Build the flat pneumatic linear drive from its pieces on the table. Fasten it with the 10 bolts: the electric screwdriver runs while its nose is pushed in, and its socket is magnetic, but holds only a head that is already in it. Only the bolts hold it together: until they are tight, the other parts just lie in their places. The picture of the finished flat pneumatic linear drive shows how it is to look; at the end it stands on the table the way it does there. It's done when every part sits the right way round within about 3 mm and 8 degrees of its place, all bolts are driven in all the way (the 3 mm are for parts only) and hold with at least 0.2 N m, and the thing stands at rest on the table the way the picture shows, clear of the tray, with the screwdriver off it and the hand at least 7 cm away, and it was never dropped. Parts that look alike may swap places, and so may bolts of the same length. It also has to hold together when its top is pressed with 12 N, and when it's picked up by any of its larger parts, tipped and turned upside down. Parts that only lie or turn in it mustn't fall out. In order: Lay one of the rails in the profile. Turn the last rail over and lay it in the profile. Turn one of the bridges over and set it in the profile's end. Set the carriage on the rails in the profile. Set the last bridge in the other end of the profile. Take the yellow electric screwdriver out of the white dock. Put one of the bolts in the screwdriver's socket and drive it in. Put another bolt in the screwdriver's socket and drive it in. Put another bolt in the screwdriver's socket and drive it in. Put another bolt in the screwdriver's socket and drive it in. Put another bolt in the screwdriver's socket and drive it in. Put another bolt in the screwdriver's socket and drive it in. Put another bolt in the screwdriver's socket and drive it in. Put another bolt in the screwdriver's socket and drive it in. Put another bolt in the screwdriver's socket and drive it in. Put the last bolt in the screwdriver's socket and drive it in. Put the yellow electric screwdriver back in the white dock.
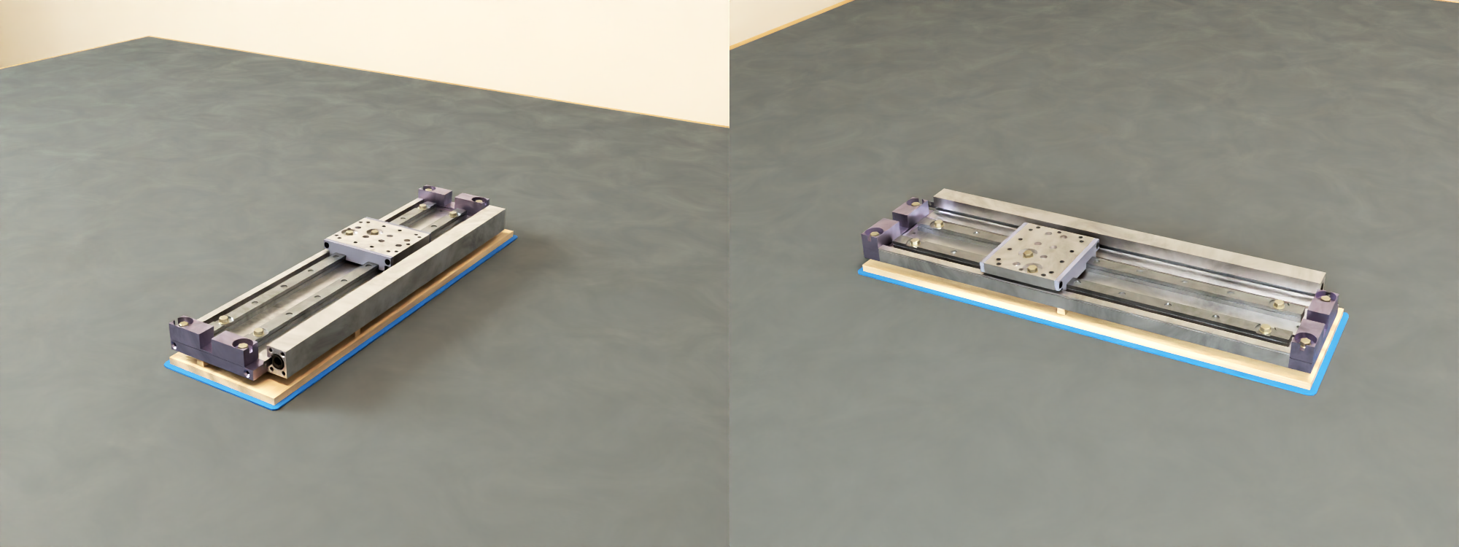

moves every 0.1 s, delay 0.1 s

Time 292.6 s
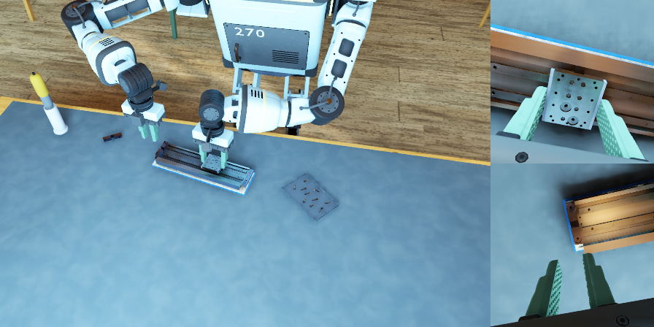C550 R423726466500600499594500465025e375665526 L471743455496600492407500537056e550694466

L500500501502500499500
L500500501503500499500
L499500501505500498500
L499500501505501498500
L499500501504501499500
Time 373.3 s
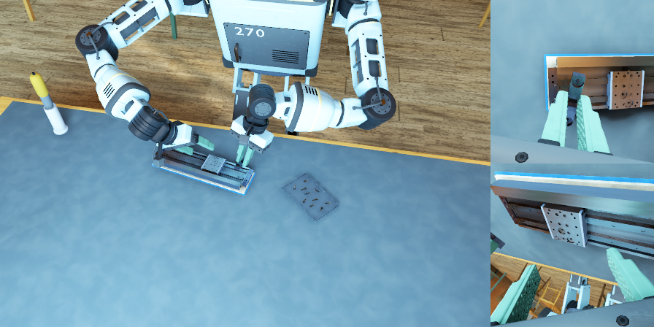C550 R462731458559577527419553526076e388673506 L494731445482598490415490552012e579691459

L510512500508488486500
L508514500506490489500
L505515500503494493500
L503515500502497496500
L501514500
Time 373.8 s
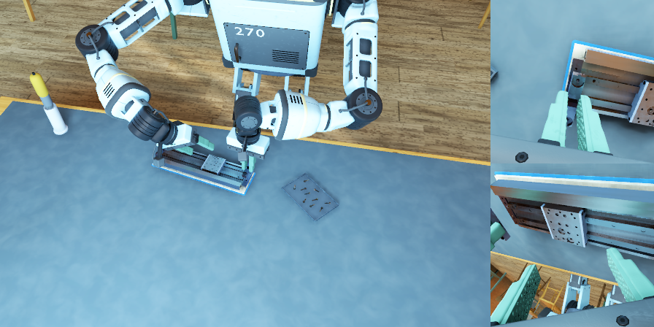C550 R462731458559577527419553526076e388673506 L497739445501600499407501537012e572691460

L500510500
L499507500
L499503499
hold
L500500499
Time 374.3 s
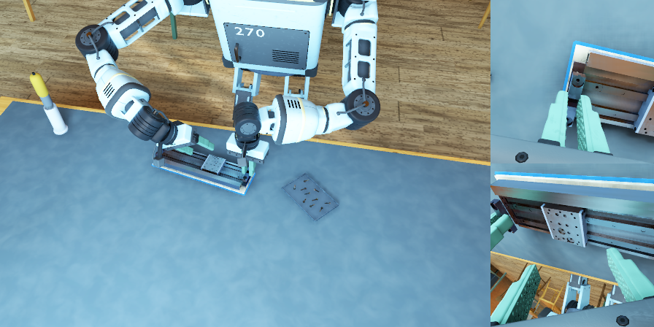C550 R462731458559577527419553526076e388673506 L497742445501600499407501537012e572692460

hold
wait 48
L499502500
L499503500
L500504500
L500504500
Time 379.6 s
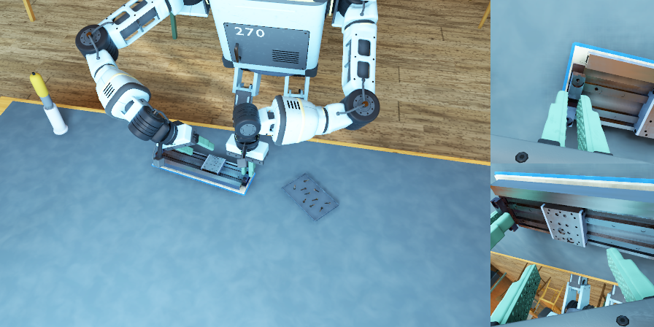C550 R462731458559577527419553526076e388673506 L497743445501600499407501537012e572693461

L500503499500499500500
L500502499
L500502499
hold
hold
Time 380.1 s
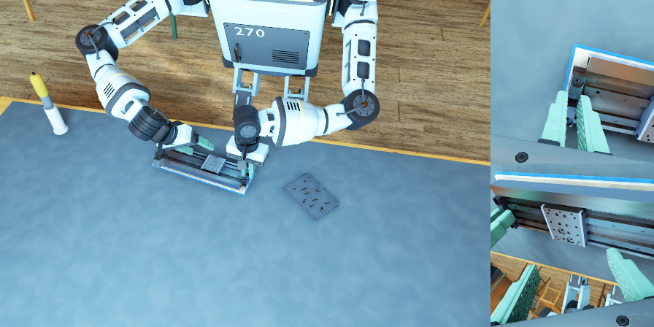C550 R462731458559577527419553526076e388673506 L497744444501600499407501537012e572693461

L501500500
hold
L500501501
hold
L499500501
L498500500
hold
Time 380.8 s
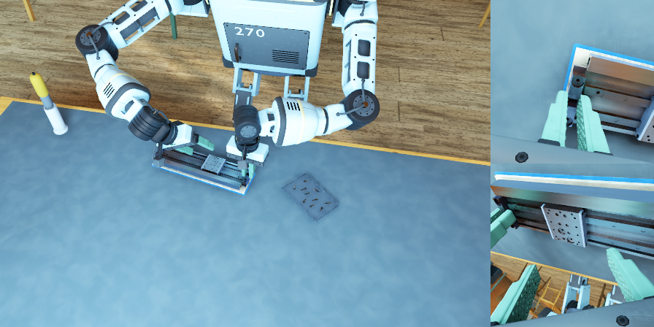C550 R462731458559577527419553526076e388673506 L497744444501600499407502536012e572693461

L499500499
L500500498
L501500499
hold
L501501500
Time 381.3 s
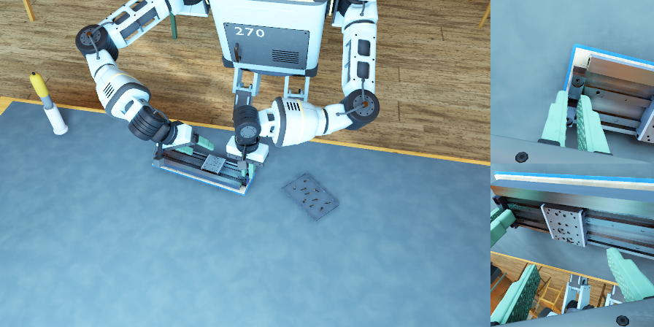C550 R462731458559577527419553526076e388673506 L497744444501600499407501537012e572693461

L501501501
L500502500
L500503500
hold
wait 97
L500503500500500500515
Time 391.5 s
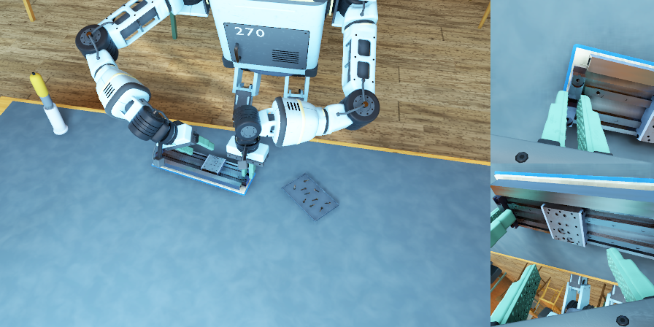C550 R462731458559577527419553526076e388673506 L497744444501600499407501537012e572693461

L500503500500500500513
hold
hold
R500500500500500500486
R496500501499499500500 L500498500
R491499502498498501500 L500495500
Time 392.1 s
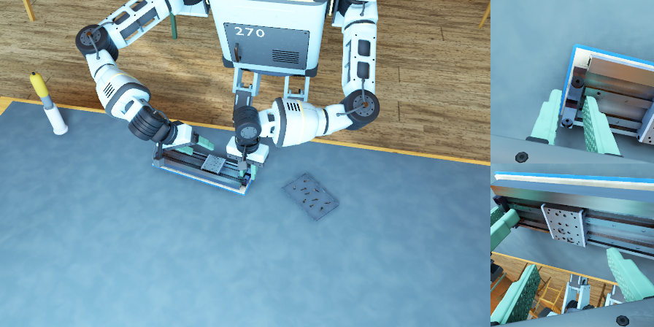C550 R462731458559577527419553526071e388673506 L497745444501600499407501537025e572694461

R483497504497497502500 L500489500
R475495506495495503500e488489511 L500484500
R466492508492492504500 L499479500e500489493
R459489510491490504500 L499477500
R455488512490489505500 L499477500
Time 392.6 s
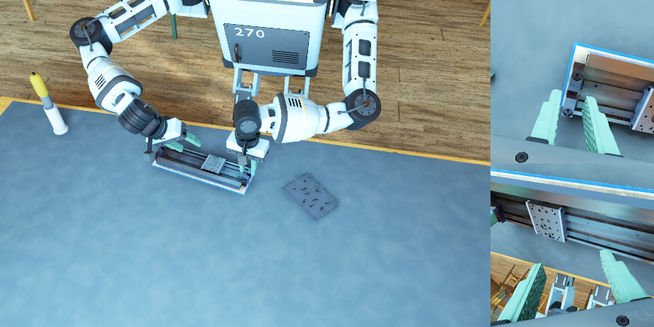C550 R449728461552582524415551512062e381667514 L497737444501600499407501537025e572689458

R454490515490489505500 L500482501
R453489516491488506500 L500485501
R450489516491488506500 L500490501e501491496
R449488514491488506500 L500495500
R450487513492487506500
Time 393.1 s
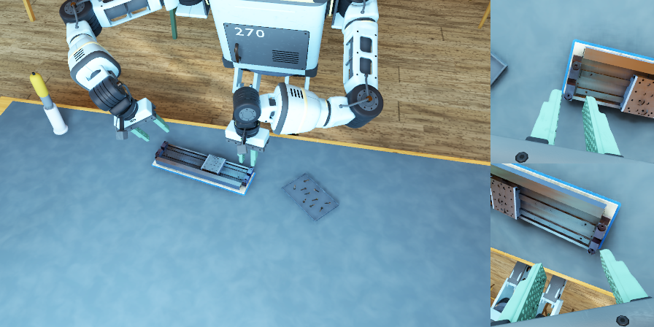C550 R426723468541589519411543487062e373662527 L497729445501600499407501537025e572686457

R451488513492487507500
R452490513492487507500
R451490513493487507500
R450489513494487507500
R449487513494487507500 L500500500
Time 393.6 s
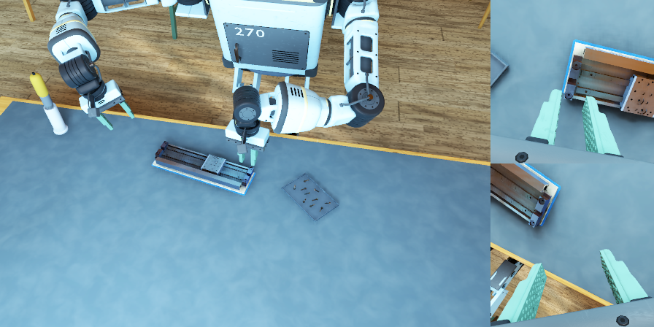C550 R396716475525596512414527458062e369656545 L497728444501600499407501536025e572685456

R451486514494487507500
R451487513494487508500
R451488511494487508500
R453490511495487507500
R455492513496488507500
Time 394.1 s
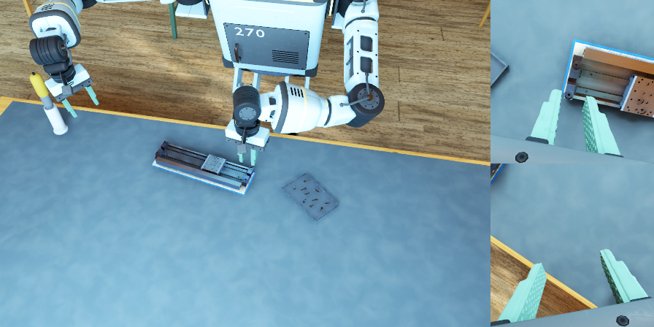C550 R372709481511599505423512437062e368653555 L497728444501600499407501536025e572685456

R458494515497490507500
R463496515498492505500
R472498514499495503500
R480500513499497502500
R486501510
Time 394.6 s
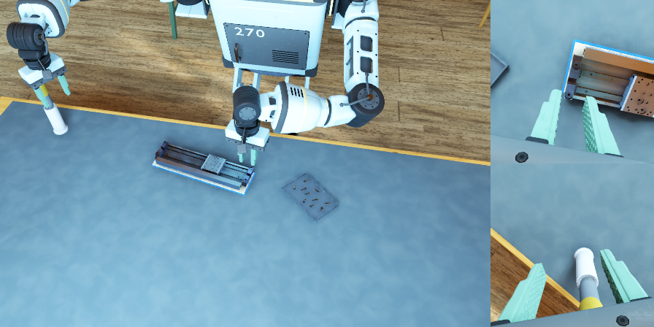C550 R351706488501600501434501425062e368651562 L497728444501600499407501537025e572685456

R491502507
R495502503
R498501501
hold
hold
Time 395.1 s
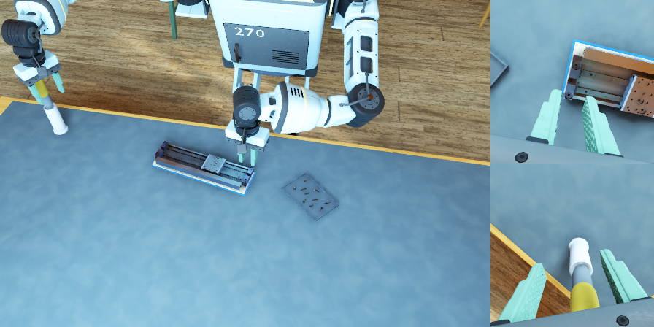C550 R347707491500600500435500424062e368651565 L497728444501600499407501537025e572685456

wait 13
R498500501
R495500503
R490501507
R486503511
R483504513
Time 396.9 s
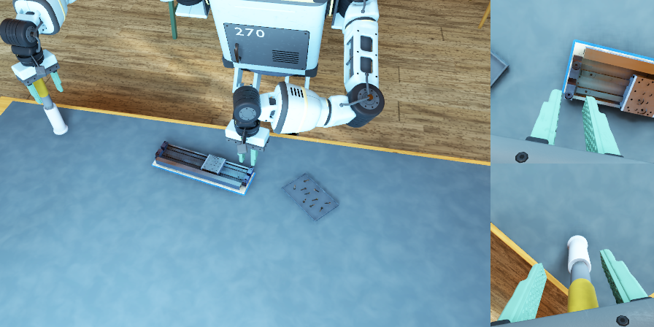C550 R344707493500600500435500424062e368650566 L497728444501600499407501537025e572685456

R483504514
R485503512
R490501508
R495500504
hold
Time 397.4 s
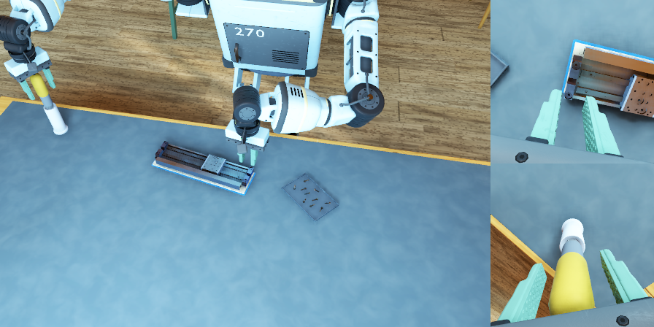C550 R337709498501600500435501424062e369650568 L497728444501600499407501537025e572685456

hold
R500500500500500501460
R500500500500500501460
R500500500500500500460
R500500500500500500460
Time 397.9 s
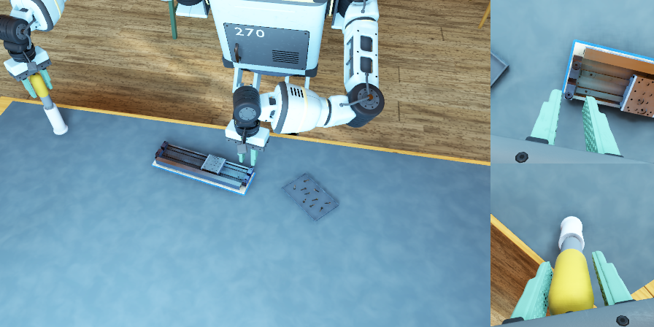C550 R336709499500600500435500424038e369650569 L497728444501600499407501536025e572685456

R500500499499500500466
hold
hold
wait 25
L501500500500501500540
R499496499 L505500498500503500540
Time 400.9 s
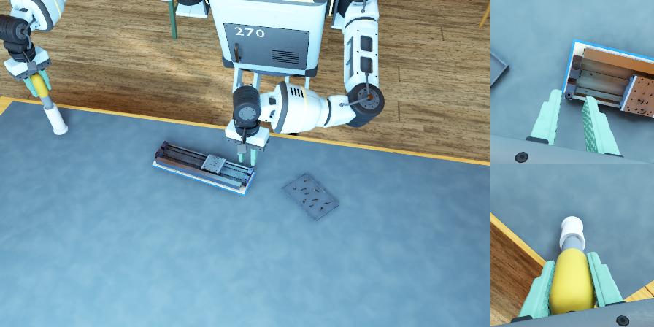C550 R336709499500600500435500424035e369650569 L497728444501600499407501537025e572685456

R499490499 L510501495500507500540
R500480499 L518501491500512500540
R501471501 L527502487500517500540
R501467501 L536502483501524500540
R501467500 L543502480501528500540
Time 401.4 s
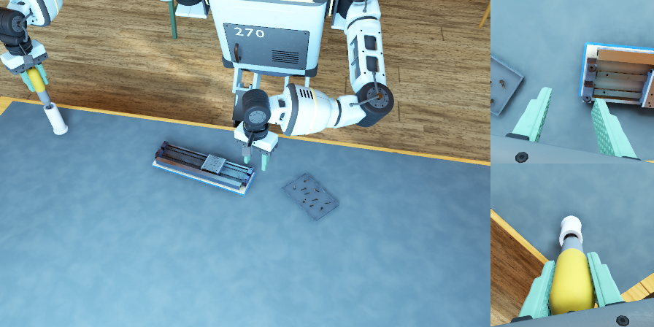C550 R336701498500600499435500424035e369649569 L505729441501600499415501552053e580684456

R500466498 L546502480500530500540
R500467498 L545503481500530500528
R501471499 L539502483501526500500
R504476499500499500500 L531500485501521500500
R511484496501497500500 L521499489500515500500
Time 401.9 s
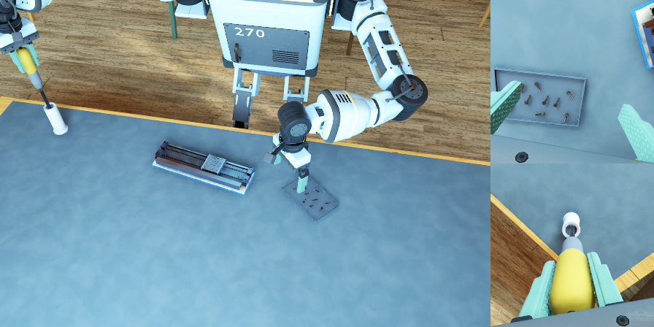C550 R336684498500600499435500424035e368648566 L528730431500600500453500588110e600679458

R520490493501496500500 L513499492500509500500
R533494489500494500500 L506500496500504500500
R543496486500492500500
R548498484500490500500
R549499483500490499500 L500500500
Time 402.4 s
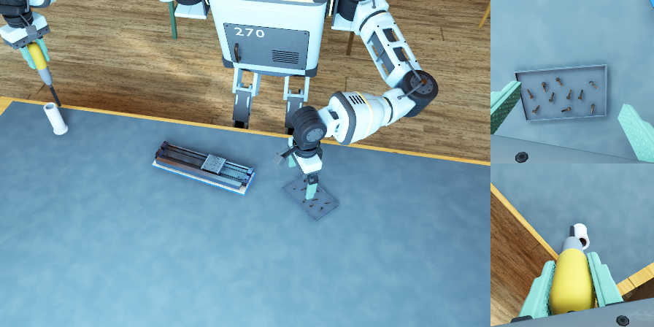C550 R353679493499600500444500417035e368648564 L534730428500600500467500594110e605677459

R550499482500490499500
R550498482500490500500
R550498483500490500500
R550498484500490499500e499500478
R549498485500491499500
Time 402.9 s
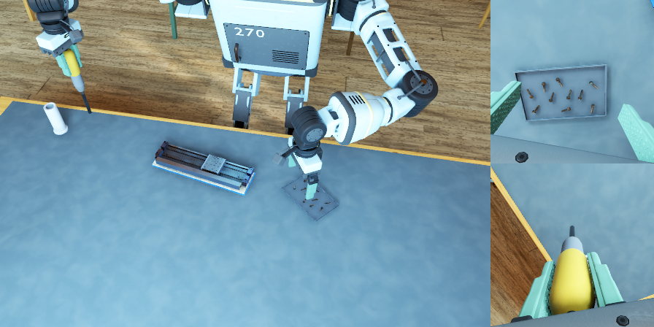C550 R377678485499600500459500409035e368650557 L534730428500600500467500594110e605677459

R549497485500491500500
R550498485500490500500e502502467
R550496483500490500500
R551497482500490500500
R551497481500490499500e510496458
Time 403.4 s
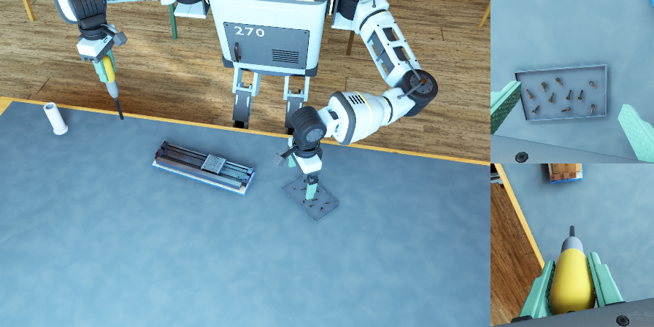C550 R404677477499600500476500403035e369650540 L534730428500600500467500594110e605677459

R551497481500490499500e512486460 Le500502499
R549496481499490500500e514482460
R548497483500491500500e517484460
R549494483500491499500e521483461
R550497483500490500500
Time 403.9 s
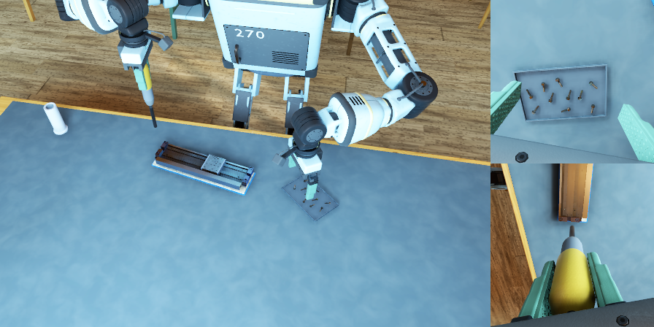C550 R431676468499600500494500400035e377644518 L534730428500600500467500594110e605678459

R550499481500490500500e528490459
R551500482500490500500e531484462
R551495483499491500500
R550495484499491500500e536488467
R550500484500490499500
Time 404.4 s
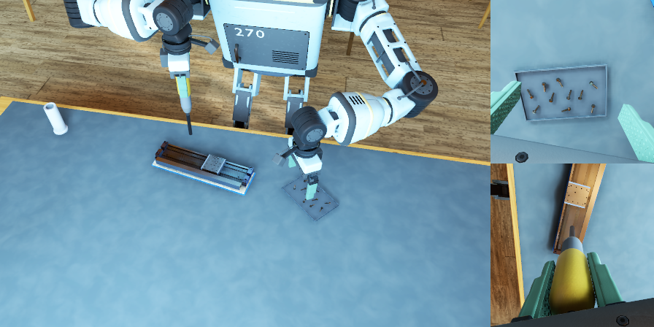C550 R461675458499600500513500401035e398636493 L534730428500600500467500594110e605677459

R550498482500490499500
R549499482500490500500
R550496482499490500500e545493475
R551497482499490500500 Le501503498
R551498482500491500500
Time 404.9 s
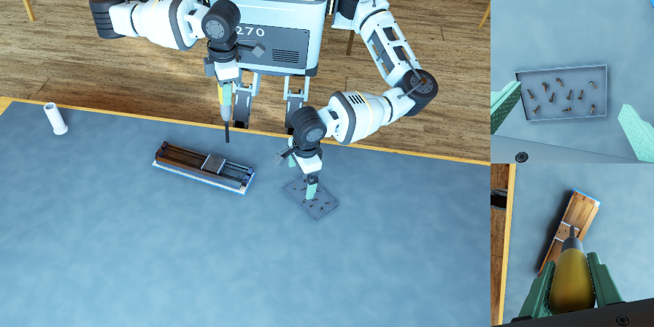C550 R486674450499600500530500405035e417634481 L534730428500600500467500594110e605677459

R550495482499491499500
R546503484500491500500
R541500484499491500500
R531498488499494500500
R519497493500496499500
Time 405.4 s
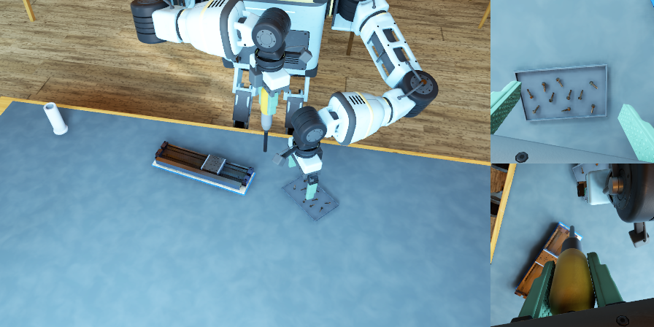C550 R513674441499600500547500412035e447632474 L534730428500600500467500594110e605677459

R508498496
hold
R500499500
hold
hold
hold
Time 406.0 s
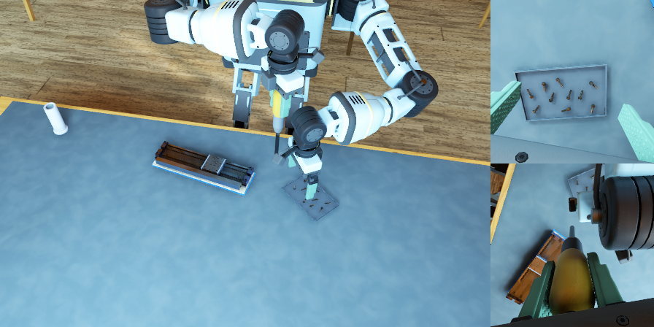C550 R517674440500600500549500413035e449632474 L534730428500600500467500594110e605677459

hold
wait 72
L501501500501498499460
L502503499502494498460
L504507498504487497460
L507513498506479494460
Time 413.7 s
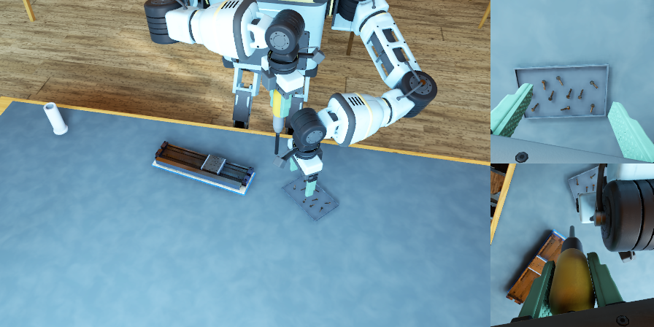C550 R517674440500600500549500413035e449632474 L535731427503600503457498590071e604678459

L509518498507473491460
L509522498507469490460
L508522498507471490466
L506520499505478492500
L503516499503487495500
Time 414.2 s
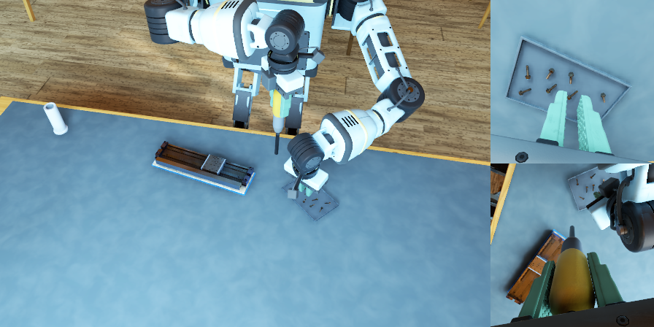C550 R517674440500600500549500413035e449632474 L539741426513597519421498561008e598682458

L502511500501494497500
L500505500
L500502500
hold
hold
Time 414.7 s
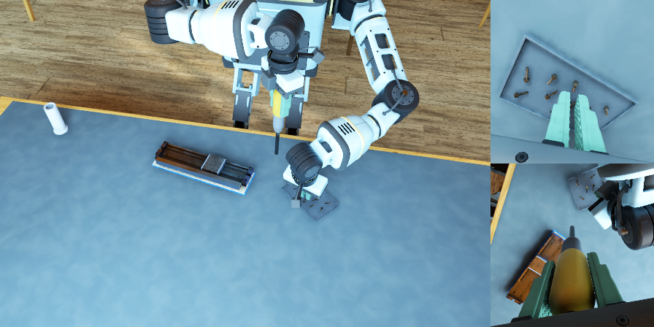C550 R517674440500600500549500413035e449632474 L540745426514596522416500554007e595684458

hold
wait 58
L500502500500499500500
L500505500500498500500
L500508501500498500500
L500509501499498500500
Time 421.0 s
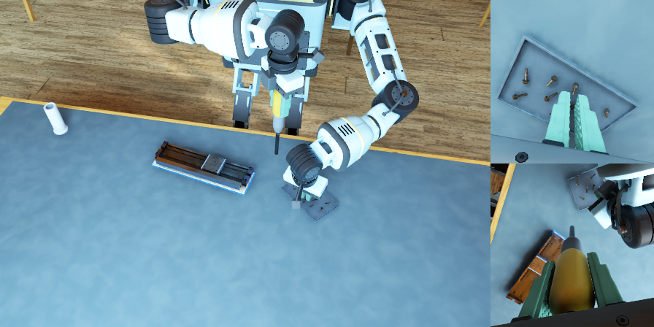C550 R517674440500600500549500413035e449632474 L540747426514596522415500553007e595685459

L499508500
L499505500
hold
L500502500500500500493
hold
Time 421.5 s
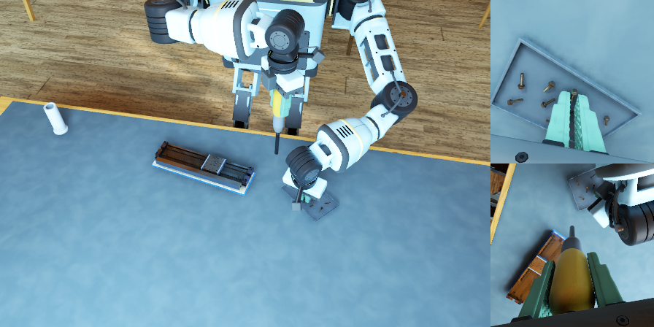C550 R517674440500600500549500413035e449632474 L540749426514597522414501552006e594686459

hold
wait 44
R499498500 L501500500
R499497501 L501497500
R499497502 L500492501501502503500
R500497502 L498487502501504507500
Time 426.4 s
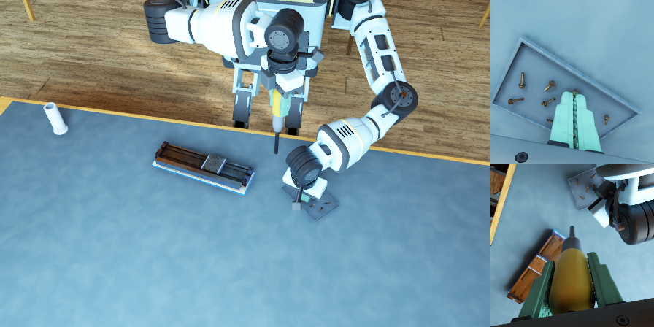C550 R517673440500600500549500413035e449632474 L539748426513597522415500552001e595685459

R500498501500500501500 L495486504500508512500
L491486506500512518500
L489487508499515524500
L488487510498517528500
L488487510496519530500
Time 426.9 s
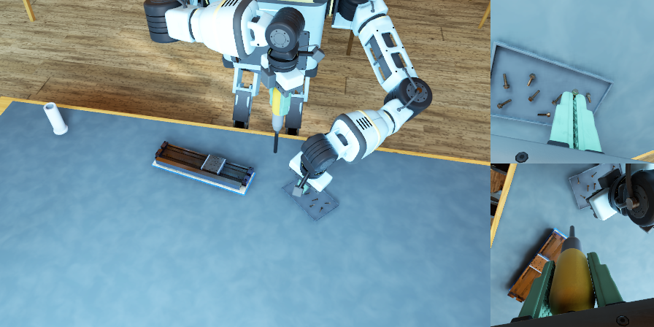C550 R516673440499600500549500413035e449632474 L535740430482596520435473571001e608686464

L487487509493519531500
L487487509491517531500
L487486510489516530500
L488485510486516530500
L488484511484514530500
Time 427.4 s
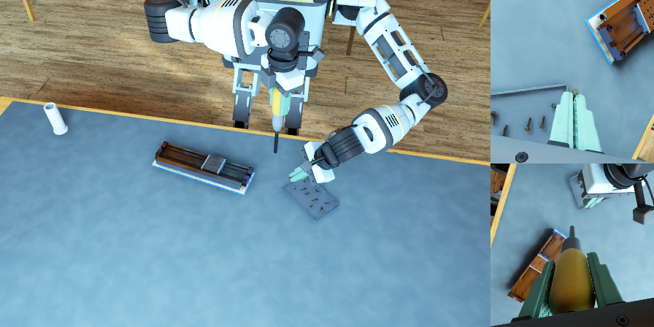C550 R516673440499600500549500413035e449632474 L528733435438577516481466592001e621691475

L489485510483512529500
L489485509482511528500
L488487507484508524500
L486490507486505519500
L486493506490503513500
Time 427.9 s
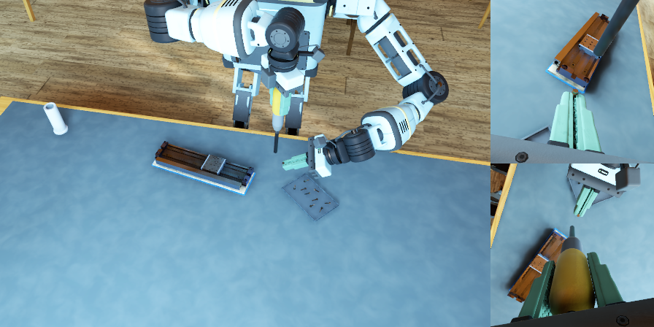C550 R517673440499600500549500413035e449632474 L522726439413548510507491599001e626697485

L488495505494502507500
L491496503498501503500
L494498502
L497499500
L499500500
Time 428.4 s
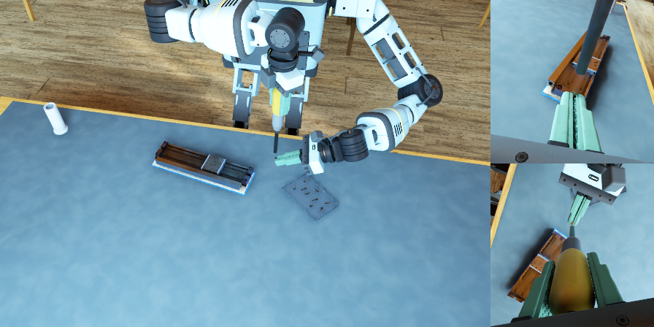C550 R516673440499600500549500413035e449632474 L517723441409540509510500600001e624702488

hold
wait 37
L499497500499500501500
L499493499498500501500
L499489500498500501500
L499488500498500501500
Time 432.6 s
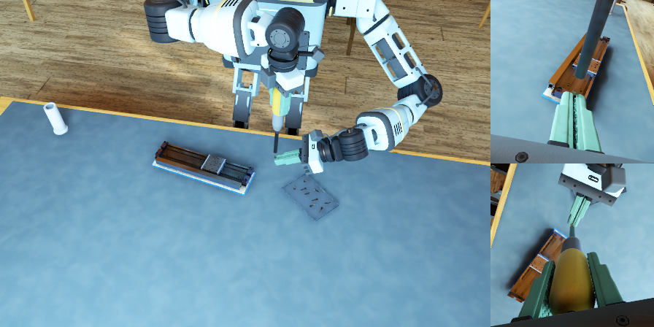C550 R516673440499600500549500413035e449632474 L517722440409540509510501600001e624701487

L500490500498500501500
L501492499
L501495499
R500499500500502500500 L500497499
R500498500500510500500 L499498499
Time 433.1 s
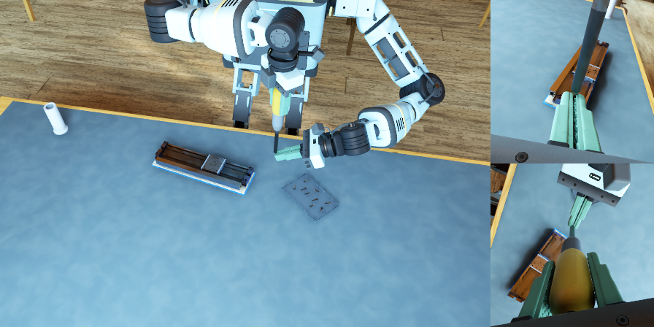C550 R517673440499600500549500413035e449632474 L517717440408539508510504599001e625700487

R500499501500520500500 L499498498
R500499501500525500500 L499499499
R500499501500525500500 L499499501
R500499500500525500500 L500499503
R500499500499525500500 L501499503
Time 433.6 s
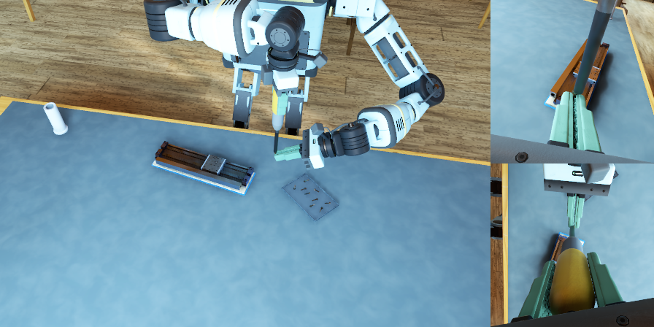C550 R516673440499600500517500401035e449631474 L516717440408539508510504599001e625700486

R499499500499525500500 L502499501
R499499500500525500500 L502500500
R499499499500526500500 L502500499
R500499499500526501500 L501500498
R500499500500525501500 L500500498
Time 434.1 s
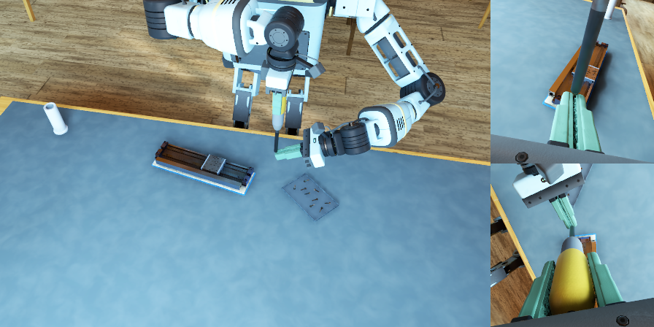C550 R516672440500600500465500406035e449629475 L517717440408539508510504599001e625700487

R500499501500525500500 L499500499
R500499501500525500500 L498500500
R500499500500525500500 L498500502
R500499500500525500500
R500499500499525500500
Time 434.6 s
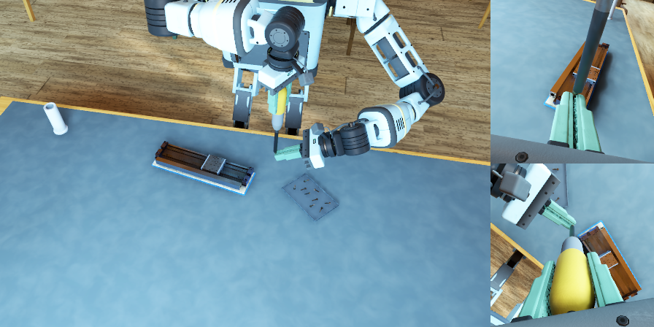C550 R516672440499600501426500433035e449628475 L516717440408539508510504599001e625700487

R500499500499525500500 L501499501
R500499500500525500500 L501499500
R500499500500525500500
R499499501500525500500
R499499501500525500500
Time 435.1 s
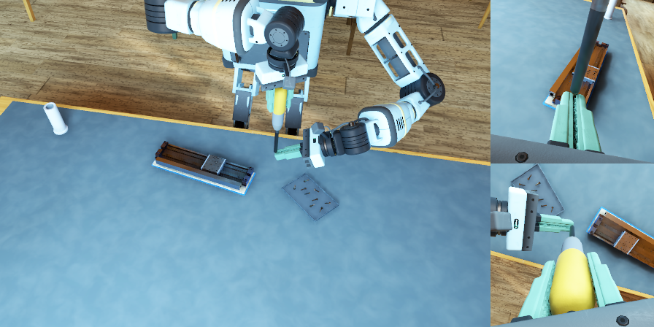C550 R516672440500600500405500469035e449627476 L517717440408539508510504599001e625700487

R499500501500524500500
R500499500500515501500
R500499500
hold
hold
